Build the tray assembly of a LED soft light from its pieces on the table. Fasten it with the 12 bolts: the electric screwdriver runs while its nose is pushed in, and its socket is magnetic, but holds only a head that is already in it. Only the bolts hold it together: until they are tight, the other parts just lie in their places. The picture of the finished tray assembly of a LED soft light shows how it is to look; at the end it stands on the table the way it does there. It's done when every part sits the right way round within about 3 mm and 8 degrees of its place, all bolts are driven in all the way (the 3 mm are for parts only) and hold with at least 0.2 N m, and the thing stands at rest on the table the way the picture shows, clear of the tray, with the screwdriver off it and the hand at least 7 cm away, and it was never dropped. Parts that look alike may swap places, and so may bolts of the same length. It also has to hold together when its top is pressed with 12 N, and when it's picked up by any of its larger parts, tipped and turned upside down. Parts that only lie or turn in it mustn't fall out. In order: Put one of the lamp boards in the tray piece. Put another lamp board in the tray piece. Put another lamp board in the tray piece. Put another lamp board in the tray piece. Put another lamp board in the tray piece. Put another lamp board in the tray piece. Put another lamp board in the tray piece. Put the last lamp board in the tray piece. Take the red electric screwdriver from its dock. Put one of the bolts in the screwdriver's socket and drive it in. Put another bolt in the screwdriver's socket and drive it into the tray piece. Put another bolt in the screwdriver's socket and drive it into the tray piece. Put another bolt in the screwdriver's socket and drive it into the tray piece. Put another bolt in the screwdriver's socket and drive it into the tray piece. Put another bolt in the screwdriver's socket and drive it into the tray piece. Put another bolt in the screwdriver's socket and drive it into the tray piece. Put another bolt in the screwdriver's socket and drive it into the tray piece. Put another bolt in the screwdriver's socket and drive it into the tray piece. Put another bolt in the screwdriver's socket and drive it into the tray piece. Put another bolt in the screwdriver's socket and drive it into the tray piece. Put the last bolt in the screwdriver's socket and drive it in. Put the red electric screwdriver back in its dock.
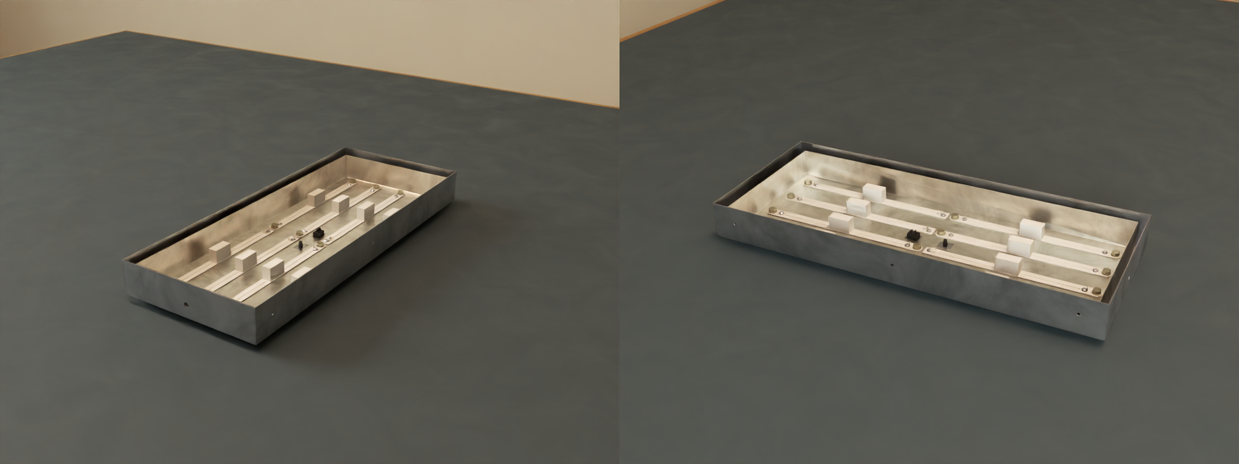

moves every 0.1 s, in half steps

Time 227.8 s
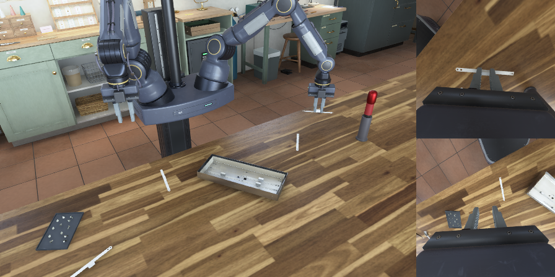C532 R424620475499600499599501516031e418514537 L618668568501600500596499473017e572547577

L413482437502506501500
L411492438
L411496438500504500500
L413496437500506500500
L411496432499506502500e456484465
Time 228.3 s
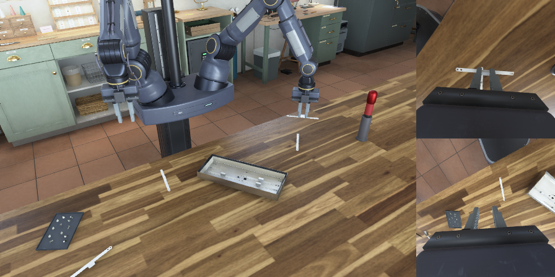C532 R424620475499600499599501516031e418514537 L595666551501600501595499469017e559540566

L411496432499504502500
L416498436500504500500
L416500436500504500500
L418502436500504500500
L418500436499506502500
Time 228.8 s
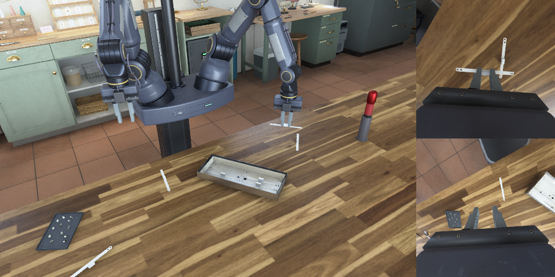C532 R424620475499600499599501516031e418514537 L572666533501600501594500465017e545538555

L416498436497506501500
L417496438498504499500
L416498436500504500500
L416500431500504500500
L410498429500506500500e436510467
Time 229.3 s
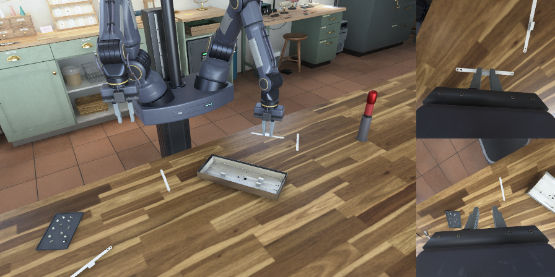C532 R424620475499600499599501516031e418514537 L550666514501600501592500461017e528539544

L410496433
L408498435499504502500
L412502436499506502500
L412502434
L414500435498504499500
